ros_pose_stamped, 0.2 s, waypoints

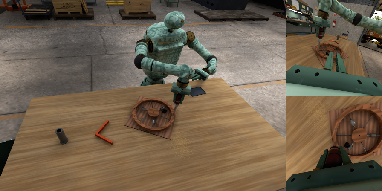R 630 -275 947, 8 -7 -99, -69 -73 0, 35. L 497 -21 962, 7 -99 -9, -100 -7 0, 10. Base. Camera 1128 -873 1631, -62 41 -66, 50 86 6
right_pose: {position: {x: 0.6305, y: -0.2746, z: 0.9468}, orientation: {x: 0.928, y: -0.368, z: 0.049, w: 0.019}}
right_gripper: {position: 0.0346}
left_pose: {position: {x: 0.4973, y: -0.0206, z: 0.9619}, orientation: {x: 0.539, y: -0.503, z: 0.493, w: 0.462}}
left_gripper: {position: 0.0101}
base: {forward: 0.0000, left: 0.0000, turn_left: 0.000}

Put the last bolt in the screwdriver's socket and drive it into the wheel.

right_pose: {position: {x: 0.6297, y: -0.2743, z: 0.9491}, orientation: {x: 0.928, y: -0.368, z: 0.049, w: 0.019}}
right_gripper: {position: 0.0247}
left_pose: {position: {x: 0.4971, y: -0.0207, z: 0.9619}, orientation: {x: 0.538, y: -0.503, z: 0.494, w: 0.462}}
